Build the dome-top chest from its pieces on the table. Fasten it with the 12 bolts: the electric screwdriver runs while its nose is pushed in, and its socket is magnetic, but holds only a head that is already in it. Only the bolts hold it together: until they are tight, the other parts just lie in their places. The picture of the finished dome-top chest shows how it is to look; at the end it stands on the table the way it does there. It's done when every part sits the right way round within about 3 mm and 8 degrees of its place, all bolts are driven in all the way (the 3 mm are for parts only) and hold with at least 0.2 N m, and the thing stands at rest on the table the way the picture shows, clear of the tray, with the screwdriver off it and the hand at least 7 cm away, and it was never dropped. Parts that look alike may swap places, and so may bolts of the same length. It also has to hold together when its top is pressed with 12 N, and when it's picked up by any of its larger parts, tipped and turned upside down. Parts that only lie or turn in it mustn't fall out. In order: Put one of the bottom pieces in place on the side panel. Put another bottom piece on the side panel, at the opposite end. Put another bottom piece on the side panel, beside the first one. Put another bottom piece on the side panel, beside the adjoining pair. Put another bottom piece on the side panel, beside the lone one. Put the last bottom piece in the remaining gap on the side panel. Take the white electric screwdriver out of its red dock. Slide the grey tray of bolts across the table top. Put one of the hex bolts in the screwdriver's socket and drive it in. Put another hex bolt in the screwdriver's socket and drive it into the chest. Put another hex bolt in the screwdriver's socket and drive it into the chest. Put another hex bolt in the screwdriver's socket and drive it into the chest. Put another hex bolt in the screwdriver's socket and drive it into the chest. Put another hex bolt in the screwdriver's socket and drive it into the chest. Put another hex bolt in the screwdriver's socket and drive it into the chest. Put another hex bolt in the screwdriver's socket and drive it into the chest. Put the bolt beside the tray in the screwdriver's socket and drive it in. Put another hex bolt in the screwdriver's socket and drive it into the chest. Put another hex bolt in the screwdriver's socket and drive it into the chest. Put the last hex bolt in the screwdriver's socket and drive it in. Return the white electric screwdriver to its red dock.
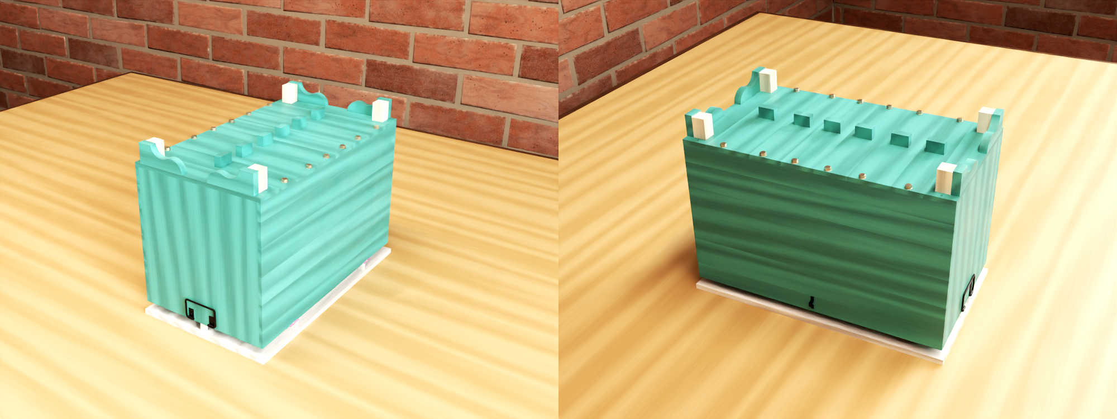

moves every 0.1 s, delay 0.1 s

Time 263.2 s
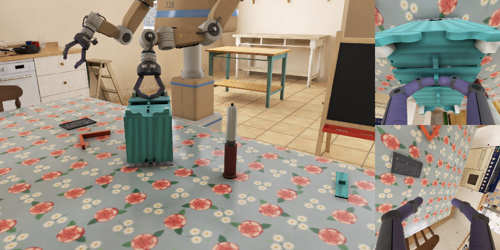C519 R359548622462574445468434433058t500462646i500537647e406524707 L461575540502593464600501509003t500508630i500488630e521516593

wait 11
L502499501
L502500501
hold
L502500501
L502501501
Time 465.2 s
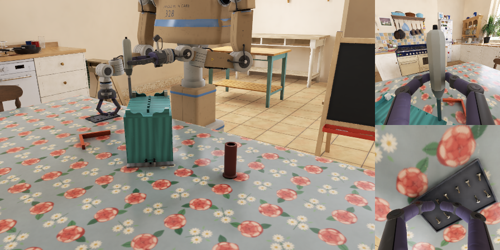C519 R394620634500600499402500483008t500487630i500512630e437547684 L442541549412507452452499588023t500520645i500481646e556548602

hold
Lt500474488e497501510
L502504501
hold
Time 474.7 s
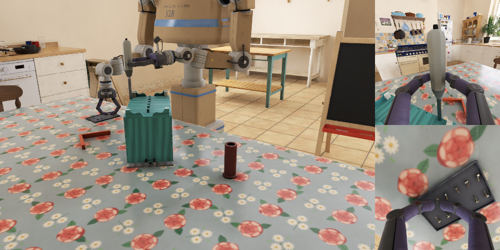C519 R394620634500600499402500483010t500487630i500513630e437547684 L442542549412507452452499588023t500521645i500481646e555548604

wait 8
Li500537481
hold
Rt500501500i500499500
R501499500500502501500 Lt500473487i500538480
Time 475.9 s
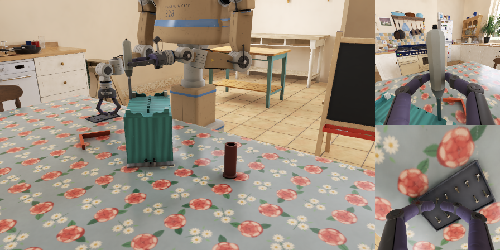C519 R394620634500600499402500483010t500487630i500513630e437547684 L442542549412507452452499588023t500520645i500481646e555548604

R502499499500505501500
R502499499500505500500
R501499499500503500500
hold
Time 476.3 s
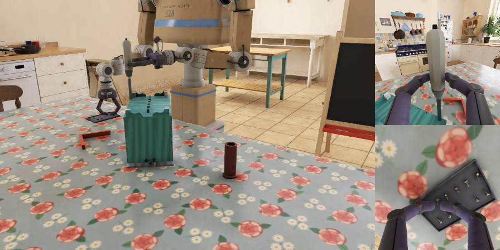C519 R395620633499600500401499488008t500488630i500512630e437547683 L442542549412507452452499588023t500520645i500481646e555548605

hold
hold
hold
hold
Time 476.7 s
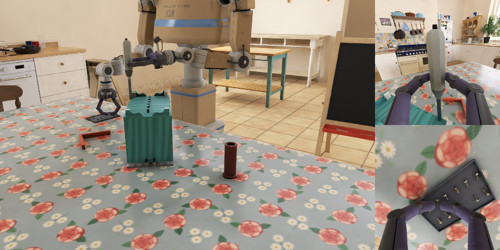C519 R395620633499600500401499488008t500488630i500512630e437547683 L442542549412507452452499588023t500520645i500481646e555548605

hold
hold
hold
hold
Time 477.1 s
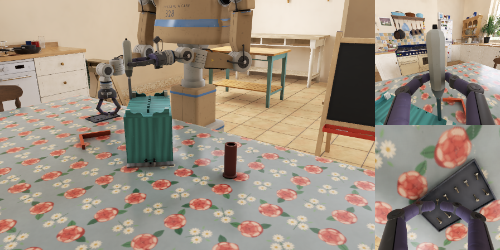C519 R395620633499600500401499488008t500488630i500512630e437547683 L442542549412507452452499588023t500520645i500481646e555548605

hold
hold
hold
hold
hold
hold
Li500538479
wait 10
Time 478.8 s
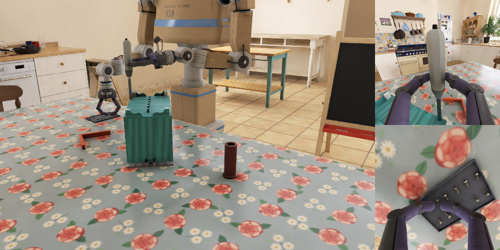C519 R395620633499600500401499488008t500488630i500512630e437547683 L442542549412507452452499588023t500520645i500481646e555548604

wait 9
R501500501500499500500
R501503501500496500500
R501505500500495500500
R500505500
R500504500
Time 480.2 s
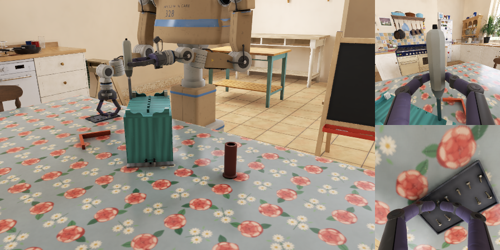C519 R395622633499600500401499483008t500488630i500512630e437546683 L442542549412507452452499588023t500520645i500481646e555548604

R501503500
hold
R501501501t500499501i500501501
R501500501
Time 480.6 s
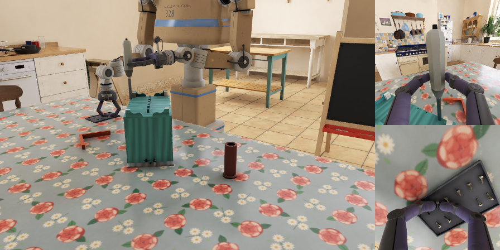C519 R395622633499600499401499483007t500488629i500512630e437546683 L442542549412507452452499588023t500520645i500481646e555548604

Rt500499502i500501502
Rt500503501i500496501
Rt500504501
Ri500496501
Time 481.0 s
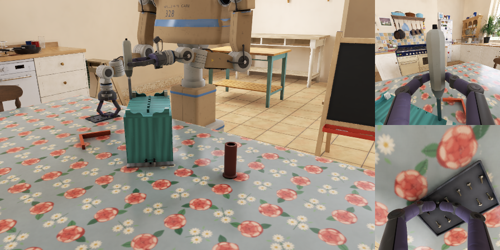C519 R395622633499600499401499483002t500490629i500509630e437546683 L442542549412507452452499588023t500520645i500481646e555548604

Rt500503501i500496501
Rt500503501i500496501
Rt500499500i500500501
Rt500500499i500497498
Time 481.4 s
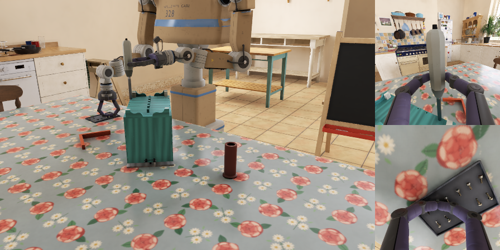C519 R395622633499600499401499483000t500493630i500507631e437546683 L442542549412507452452499588023t500520645i500481646e555548604

Rt500501498i500496497e503499495
hold
Rt500503499i500496498
R501497501i500495498
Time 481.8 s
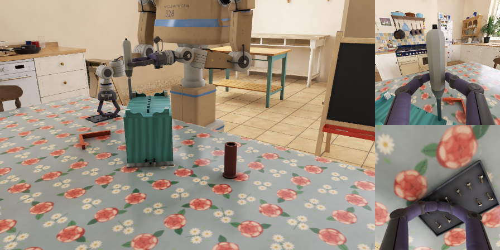C519 R395622633499600499401499484000t500492629i500506630e438546682 L442542549412507452452499588023t500520645i500481646e555548604

R501494501t500504498
R501491501i500494497
R501490501t500504498i500493496
R501493501
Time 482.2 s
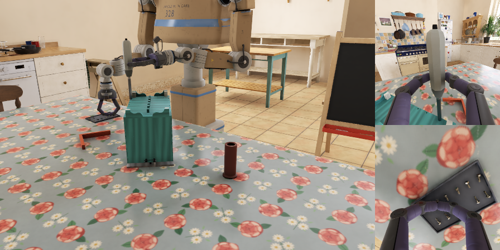C519 R395620633499600499401499484000t500493629i500506630e438546682 L442542549412507452452499588023t500520645i500481646e555548604

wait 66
Ri500492495
hold
hold
hold
hold
R501493500 L501501501500497499500
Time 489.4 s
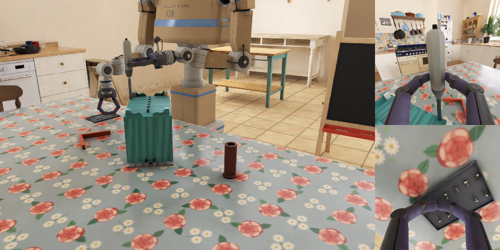C519 R395619633499600500401499484000t500493629i500506630e438546683 L442542549412507452452499588023t500520645i500481646e555548605

R501483500499500500500 L501494502500491499500
R502471498497500501500 L501488503501490499500
R503460496495500501500 L502483504
R507453492493500502500 L502476502501499501500
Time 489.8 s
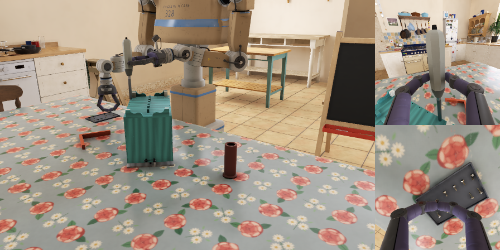C519 R395611633498600497401498483000t500493629i500506630e439547686 L442540550418508444444499583023t500520645i500480646e550548612

R512449487492499502500 L503477499502502503500
R516451482491499502500 L503480495504503507500
R519454477489499503500 L504483492507503511500
R521461472488500503500 L504486490510503512500
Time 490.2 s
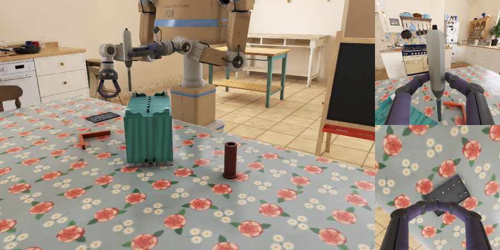C519 R399594628496599486402494483000t500493629i500506630e441548688 L443532549416506446446494584023t500520645i500480646e550548609

R524465467486499503500 L505488488512503512500
R525470463486499503500 L506490487513502511500
R526473459485499504500 L506491487514500509500
R526476459486499504500 L506492488515498507500i500539479
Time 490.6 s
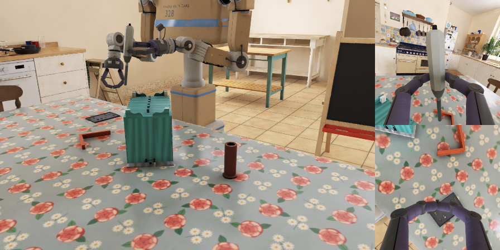C519 R409578612491594467402485484000t500493629i500506630e443548687 L445528544414500450452470582023t500520645i500480646e552548604

R527478458485499504500 L505493488516498504500
R526480458486499503500 L505494489517498502500
R526482458486499503500 L505494490517497500500t500474488
R527482457486499503500 L504494491517496499500i500539478
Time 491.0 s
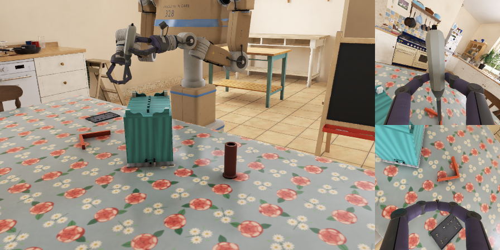C519 R418571597487586451403478487000t500493629i500506630e441547684 L446526539415506448452451573023t500520645i500480646e551548602

R526482457487499503500 L503495494516497497500
R524480458488499503500 L503497495516497496500
R522478462489500503500 L502498496516496496500
R518478469491500502500 L501499499515495496500e482496492
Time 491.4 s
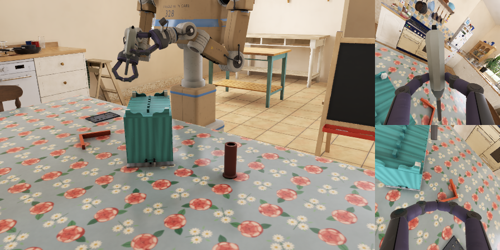C519 R429564579484576437405472490000t500493629i500506630e436545676 L448525536418521447447437557023t500520645i500480646e545547598

R512481477494499502500 L499500503514496496500
R507487486 L498503506511497496500
R503493495498500500500 L498504508
L498504508
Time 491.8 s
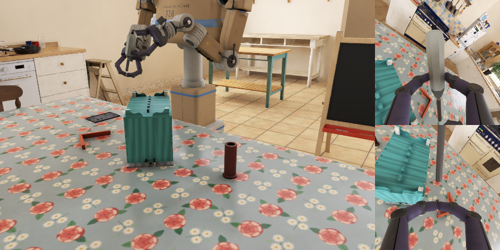C519 R434557568482570431406468492000t500493629i500506630e433541668 L448527536422535449441430541023t500519645i500480646e539546597

L499502506
hold
R500499501
Lt500475488
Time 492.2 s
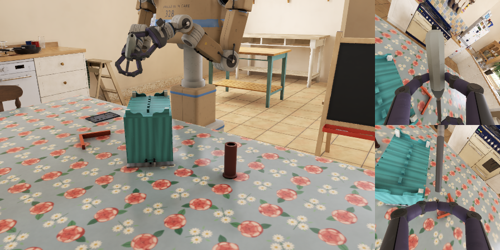C519 R434557568482569430405469493000t500493629i500506630e433541668 L447528538422537449441430540023t500519645i500480646e540546597

hold
hold
hold
hold
hold
hold
hold
hold
hold
Li500540477
hold
hold
Li500539478
hold
hold
Li500540477
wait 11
Lt500475489
hold
hold
hold
hold
hold
hold
L501498502
L500500504
L500501506
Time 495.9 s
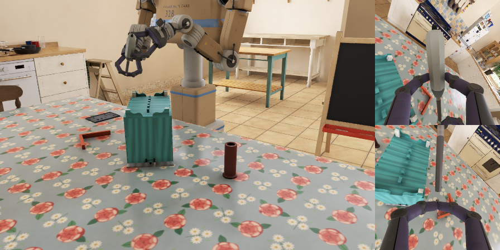C519 R434557568482569430405469493000t500493629i500506630e434541668 L447529538422537449441430540023t500520645i500480646e540546597

L499502507
L499501506
R501498501 L499501504e502500497
L500501504
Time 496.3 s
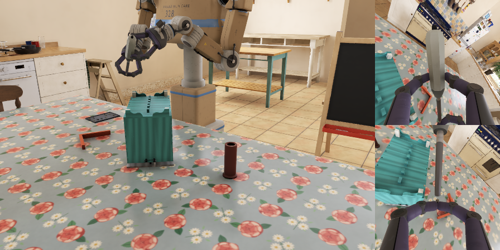C519 R434557568482569430405469493000t500493629i500506630e434541668 L446530540422537449441430540023t500520645i500480646e541546597

hold
hold
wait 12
L500498502
L499499503
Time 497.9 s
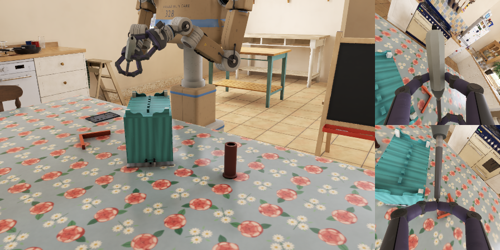C519 R434557568482569430405469493000t500493629i500506630e434541668 L446531540422537449441430540023t500520645i500480646e542546597

L499499504
L499500504
L500500504
L500500504
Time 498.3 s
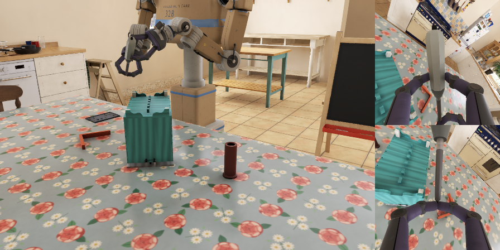C519 R434557568482570430405469493000t500493629i500506630e433541668 L446531541422537449441430540023t500520645i500480646e542546597

L500500504
hold
hold
hold
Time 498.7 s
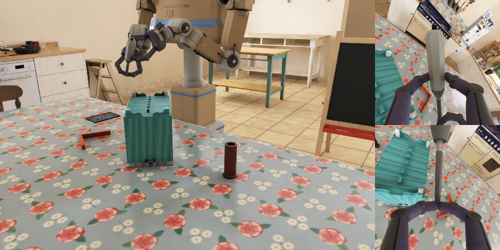C519 R434557568482570430405469493000t500493629i500506630e434541668 L446532541422537448441430540023t500520645i500480646e542546598

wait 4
Li500540476e477497537
hold
hold
L500499502
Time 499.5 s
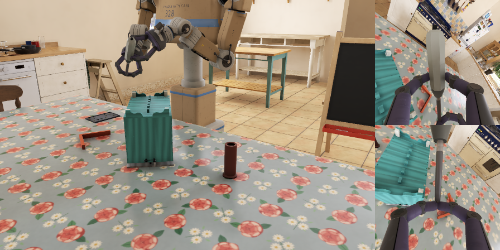C519 R434557568482570430405469493000t500493629i500506630e434541668 L446532541422537449441430540023t500520645i500480646e536546607

hold
hold
hold
hold
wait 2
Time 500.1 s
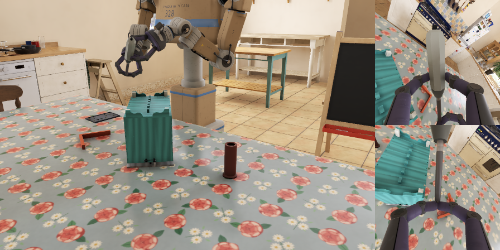C519 R434557568482570430405469493000t500493629i500506630e434541668 L446532541423537448441430540023t500520645i500480646e536546607

Lt500475489
hold
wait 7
R501497501500499500500 L501498501500501501500
R501497501500498499500 L501499501498504504500
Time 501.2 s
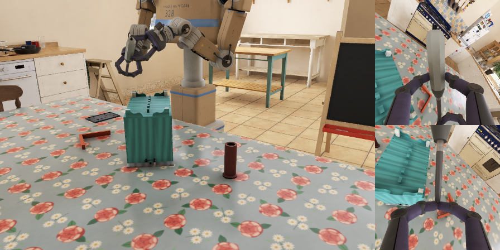C519 R434557568482570430405469493000t500493629i500506630e434541668 L446532541423537448441430540023t500520645i500480646e536546607

R500497501501498498500 L501500501497506507500
R500498501501498497500 L502500502497507509500i500540477
R501498500501498498500 L501500502498507508500
L500500502499503503500
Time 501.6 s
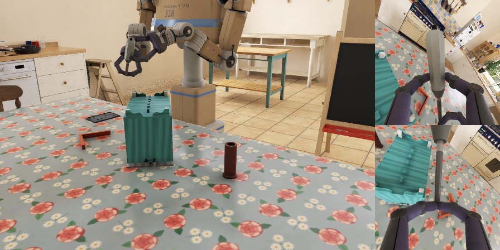C519 R434557568487571431405472489000t500493629i500506630e440542669 L446532541416527453451427547023t500520645i500480646e541547607

R500499501500501501500 L499498501501498497500
R500498501499502502500 L499497502502494493500
R500498501498503503500 L498495502503492491500e483496501
R501498501498503504500 L499495503503491490500e484496487
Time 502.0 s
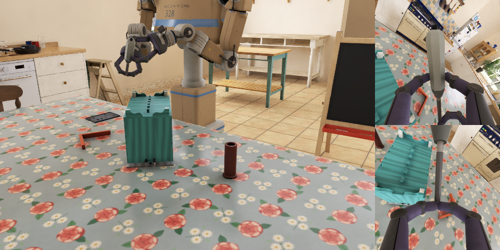C519 R434557568486571431405471490000t500493629i500506630e438542668 L446532541417530452448427545023t500520645i500480646e539546608

R501500502499503503500 L500496502503491490500
R501500502500503503500 L500497503504492490500e475489465
R500500502499503503500 L499498503504492491500e469481454
L500498502503494493500
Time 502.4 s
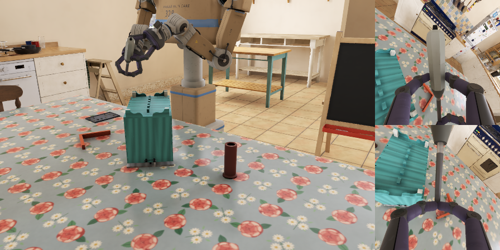C519 R434557568479568430406466495000t500493629i500506630e428539666 L445531541429544445433434533023t500520645i500480646e529542596

Le484489479
hold
hold
L501498502
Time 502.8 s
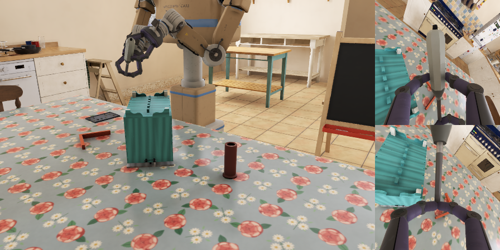C519 R434557568477568430406465496000t500493629i500506630e427539666 L445532541434548443429436529023t500520645i500480646e526540591

hold
hold
hold
hold
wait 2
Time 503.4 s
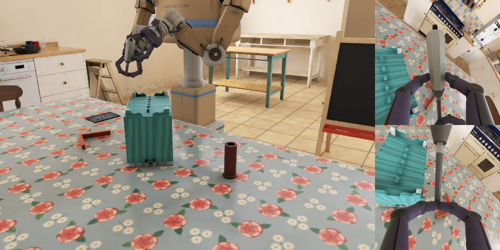C519 R434557568477568430406465496000t500492629i500506630e427539666 L445532542434548443429436529023t500520645i500480646e526540591

hold
hold
hold
hold
Ri500492494
hold
hold
hold
hold
hold
hold
hold
hold
Rt500503498
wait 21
Rt500503499
Rt500502500i500496498
Rt500499500i500501500
Rt500497500i500503500
Rt500495500i500505500
Rt500496500i500504500
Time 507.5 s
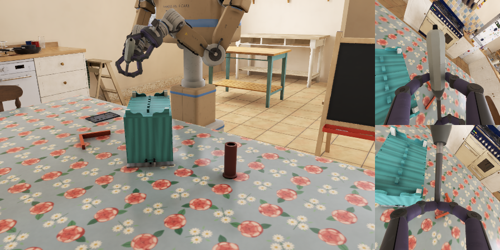C519 R434557568477568430406465496000t500491630i500507630e427539666 L445532542434548443428436529023t500520645i500480646e526540591

hold
Ri500502500
hold
R499502506502500500500 L503494498499500500500
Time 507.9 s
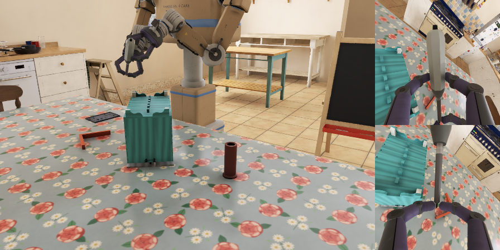C519 R434557568477568430406465496007t500488630i500511630e427539666 L445532542434548443428436529023t500520645i500480646e526540591

R495508513505499500500 L505490493498501500500
R490514520507498499500 L507489491496503502500
R486518524509498499500 L508491494492505504500
R484521528510498499500 L511494498488507506500
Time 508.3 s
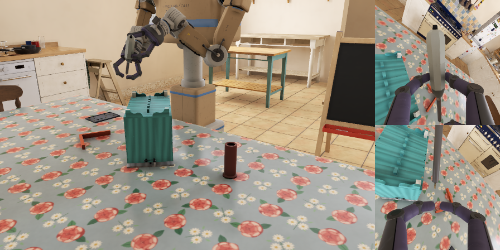C519 R430562574480574436406466491007t500488630i500511630e430542672 L447529538431544443431437535023t500520645i500480646e531542592

R481523532511498499500 L514495501486509507500
R478526534512498498500 L516497503485510506500
R476528534512498498500 L517498504484511506500
R477528534512498498500 L517498504484511506500
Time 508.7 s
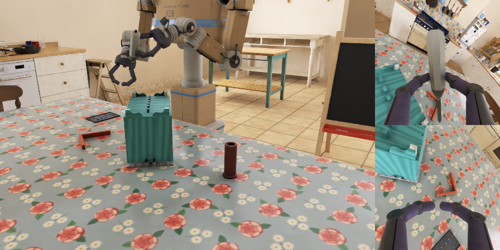C519 R421573588483584448406471483007t500488630i500511630e438546680 L453528538421527444441442556023t500520645i500480646e549547599

R476529536512498498500 L519499503484510505500
R477528536512497498500 L520498503484509505500
R474528536512497498500 L521498503483510504500
R473527535512497498500 L522499504483510502500
